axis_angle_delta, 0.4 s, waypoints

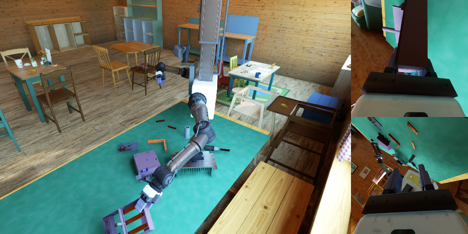R 419 -233 266, -20 74 -65, -38 -67 -64, 41. L 208 976 162, 46 62 -64, -30 -57 -77, 42. Base. Camera -50 1537 1024, 15 -84 -53, -98 -18 0

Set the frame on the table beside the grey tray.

right position: 0.0 0.0 0.0
left position: -1.8 -2.8 0.0; rotation: -0.87 0.50 -0.02 0.9; gripper: 3.2
base: 0.0 0.0 0.0
